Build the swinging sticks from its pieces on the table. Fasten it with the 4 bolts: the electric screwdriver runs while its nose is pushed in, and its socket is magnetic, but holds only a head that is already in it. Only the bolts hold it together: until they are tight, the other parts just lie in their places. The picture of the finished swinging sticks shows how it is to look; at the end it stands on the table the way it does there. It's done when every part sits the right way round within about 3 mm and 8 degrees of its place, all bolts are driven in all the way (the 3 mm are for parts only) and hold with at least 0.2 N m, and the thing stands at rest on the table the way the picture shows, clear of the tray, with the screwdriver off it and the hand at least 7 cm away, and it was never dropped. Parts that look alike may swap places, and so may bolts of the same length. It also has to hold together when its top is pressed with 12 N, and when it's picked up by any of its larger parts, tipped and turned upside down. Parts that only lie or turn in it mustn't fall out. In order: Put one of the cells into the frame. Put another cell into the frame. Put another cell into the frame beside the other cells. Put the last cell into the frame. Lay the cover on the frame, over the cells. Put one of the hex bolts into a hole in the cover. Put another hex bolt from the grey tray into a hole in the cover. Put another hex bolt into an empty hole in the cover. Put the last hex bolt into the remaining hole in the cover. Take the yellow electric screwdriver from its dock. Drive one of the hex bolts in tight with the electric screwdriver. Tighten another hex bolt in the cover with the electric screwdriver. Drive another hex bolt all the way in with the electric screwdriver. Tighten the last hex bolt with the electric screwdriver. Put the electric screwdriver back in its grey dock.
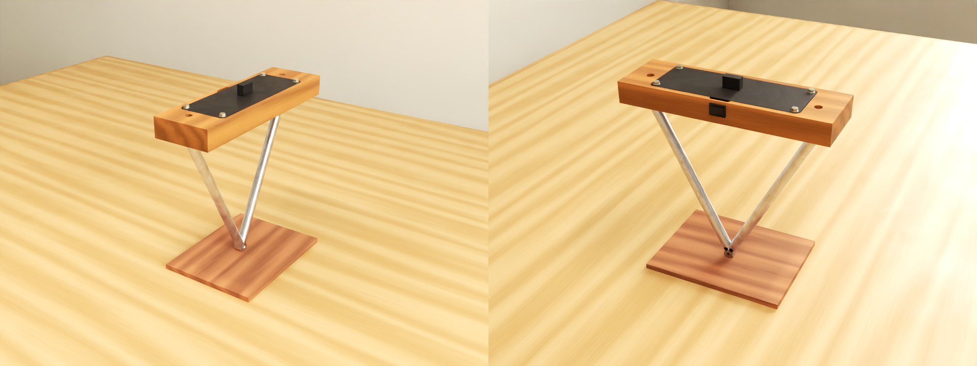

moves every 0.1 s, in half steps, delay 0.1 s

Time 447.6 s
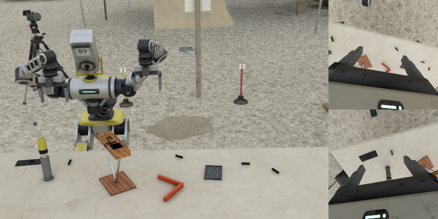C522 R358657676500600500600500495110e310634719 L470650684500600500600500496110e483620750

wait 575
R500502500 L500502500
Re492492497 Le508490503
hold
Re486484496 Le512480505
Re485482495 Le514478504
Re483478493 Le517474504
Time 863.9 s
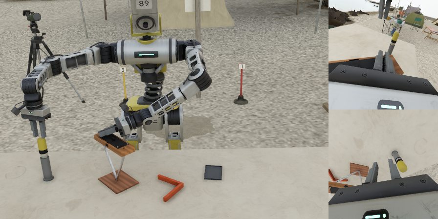C522 R363665598500600500408500538030e362611670 L418676620406522473472502596006e530625643

L501502502
L498502501
L496502501
L497504500
L499504498
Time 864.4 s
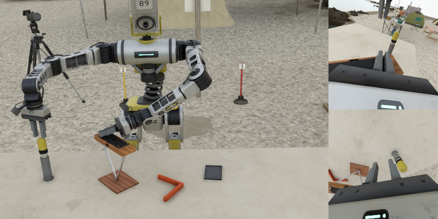C522 R363665598500600500407500538030e362611670 L418676620407522472472502596006e530625643

hold
hold
L499506498
hold
L500500500500500500500
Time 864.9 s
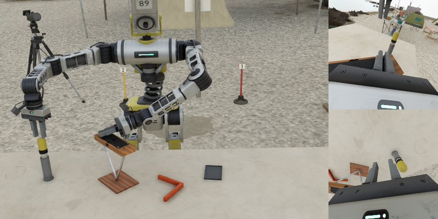C522 R363665598500600500408500538030e362611670 L418676620406522473472502596006e530625643

hold
hold
hold
hold
hold
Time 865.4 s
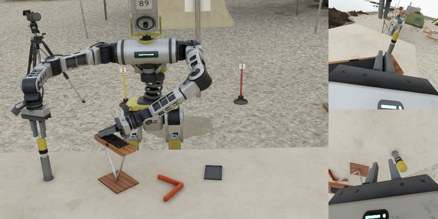C522 R363665598500600500408500538030e362611670 L419676620406522473472502596006e531625643

hold
hold
hold
hold
hold
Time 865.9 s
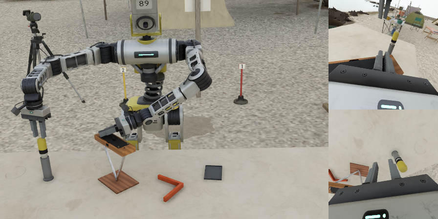C522 R363665598500600500408500538030e362611670 L418676620406522473472502596006e531625643

hold
hold
hold
hold
hold
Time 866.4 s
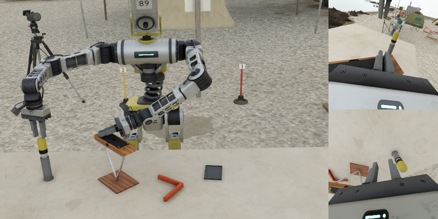C522 R363665598500600500408500538030e362611670 L418676620406522473472502596006e531625643

hold
hold
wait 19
L496502498
L494504500499500498500
L494504505
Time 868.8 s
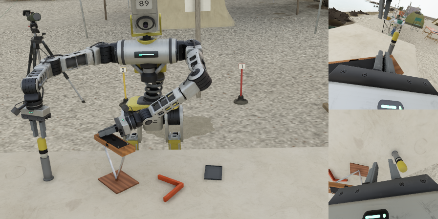C522 R363665598500600500408500538030e362611670 L418676620406522472472502596006e530625643

L495506507
L492506507502500499500
L493504501
L502500499500500500500
hold
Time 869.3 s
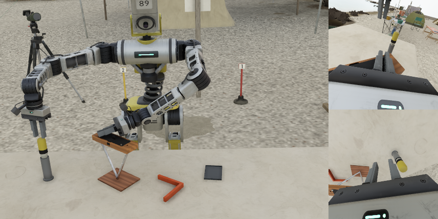C522 R363665598500600500408500538030e362611670 L417676621407523472472503596006e529625643

hold
hold
hold
hold
hold
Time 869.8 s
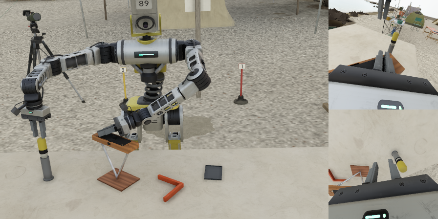C522 R362665598500600500408500538030e362611670 L417676621406522472472503596006e529625643

hold
hold
hold
hold
hold
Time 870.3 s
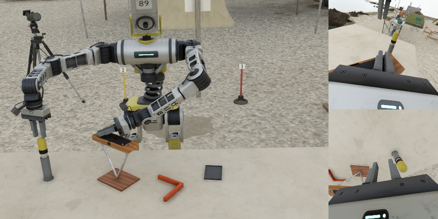C522 R363665598500600500408500538030e362611670 L417676621406522472472503596006e529625643

hold
hold
hold
hold
hold
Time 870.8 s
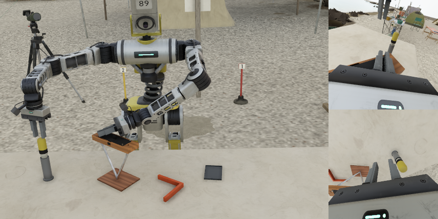C522 R363665598500600500408500538030e362611670 L417676621406522472472503596006e529625643

hold
hold
hold
hold
hold
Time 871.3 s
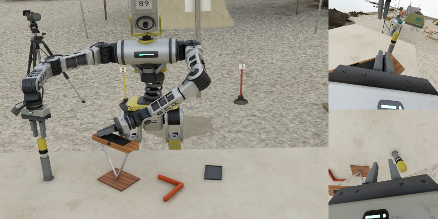C522 R363665598500600500408500538030e362611670 L417676621406522472472503596006e529625643

hold
hold
hold
hold
hold
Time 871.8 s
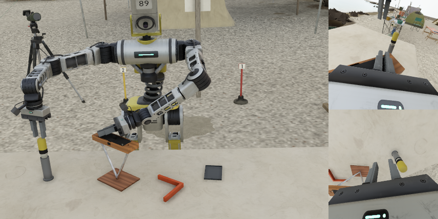C522 R363665598500600500408500538030e362611670 L417676621406522472472503596006e529625643

hold
hold
hold
hold
hold
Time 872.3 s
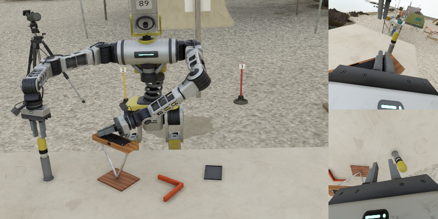C522 R363665598500600500408500538030e362611670 L417676621406522472472503596006e529625643

hold
hold
hold
hold
hold
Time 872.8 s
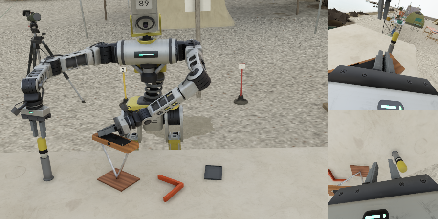C522 R363665598500600500408500538030e362611670 L417676621406522472472503596006e529625643

hold
hold
hold
hold
hold
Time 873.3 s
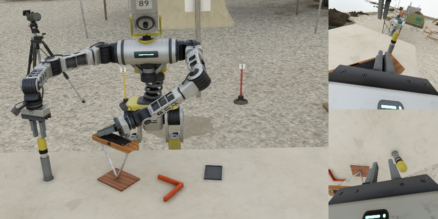C522 R363665598500600500408500538030e362611670 L417676621406522472472503596006e529625643

hold
hold
hold
hold
hold
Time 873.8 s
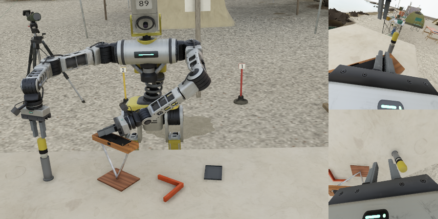C522 R363665598500600500408500538030e362611670 L417676621406522472472503596006e529625643

hold
hold
hold
hold
hold
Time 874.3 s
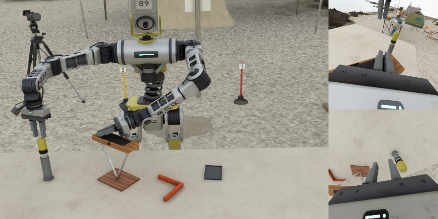C522 R363665598500600500408500538030e362611670 L417676621406522472472503596006e530625643

hold
hold
hold
hold
hold
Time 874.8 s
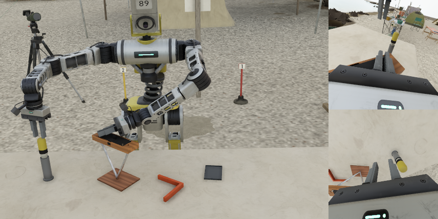C522 R363665598500600500408500538030e362611670 L417676621406522472472503596006e530625643

hold
hold
hold
hold
hold
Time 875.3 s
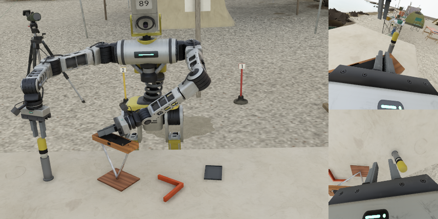C522 R363665598500600500408500538030e362611670 L417676621406522472472503596006e530625643

hold
hold
hold
hold
hold
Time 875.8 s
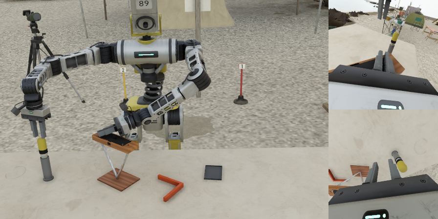C522 R363665598500600500408500538030e362611670 L417676621406522472472503596006e530625643

hold
hold
hold
hold
hold
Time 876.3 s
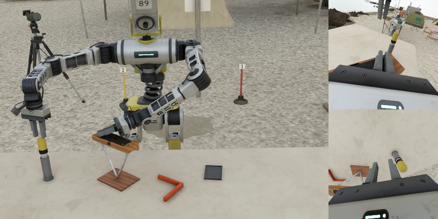C522 R363665598500600500408500538030e362611670 L417676621406522472472503596006e530625643

hold
hold
hold
hold
hold
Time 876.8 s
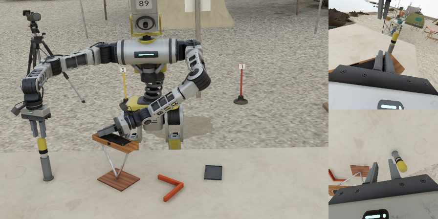C522 R363665598500600500408500538030e362611670 L417676621406522472472503596006e530625643

hold
hold
hold
hold
hold
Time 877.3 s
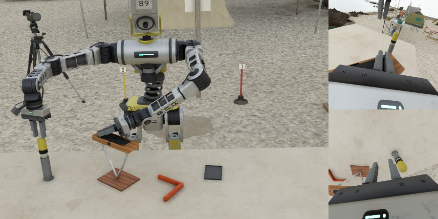C522 R363665598500600500408500538030e362611670 L417676621406522472472503596006e530625643

hold
hold
hold
hold
hold
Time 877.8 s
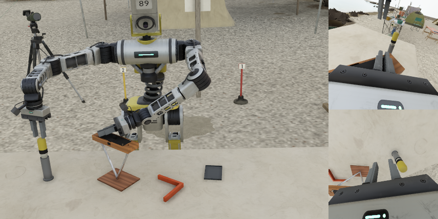C522 R363665598500600500408500538030e362611670 L417676621406522472472503596006e530625643

hold
hold
hold
hold
hold
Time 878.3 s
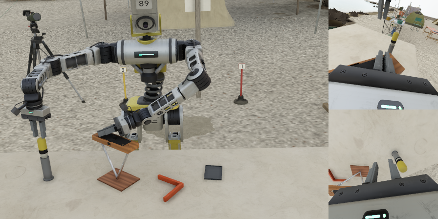C522 R363665598500600500408500538030e362611670 L417676621406522472472503596006e530625643

hold
hold
hold
hold
hold
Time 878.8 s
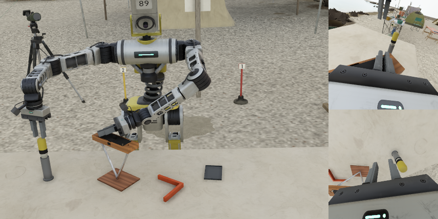C522 R363665598500600500408500538030e362611670 L417676621406522472472503596006e530625643

hold
hold
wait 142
L502502499500500500507
L502502499500500497500
hold
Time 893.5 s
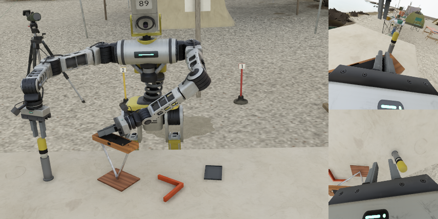C522 R363665598500600500408500538030e362611670 L418676621407522472472503596013e530625643

hold
hold
hold
hold
hold
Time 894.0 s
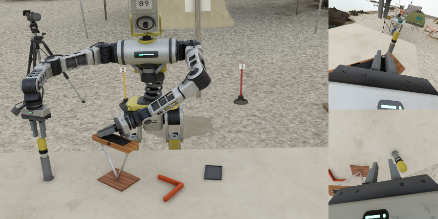C522 R363665598500600500408500538030e362611670 L418676621407523472472503596013e529625643

hold
hold
hold
hold
hold
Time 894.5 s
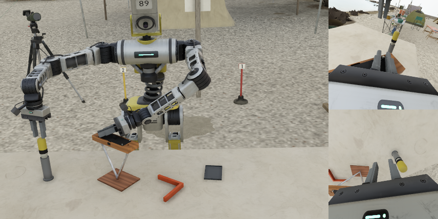C522 R363665598500600500408500538030e362611670 L418676621407523472472503596013e529624643

hold
hold
hold
hold
hold
